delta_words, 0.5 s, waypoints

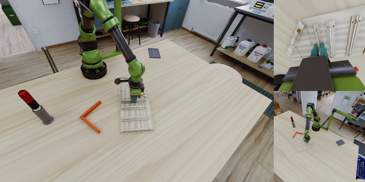R 26 556 431, 0 100 0, 11 0 -99, 11. Camera 584, 6 74 67, 100 -8 0

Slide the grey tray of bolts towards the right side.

R up 14 open 24
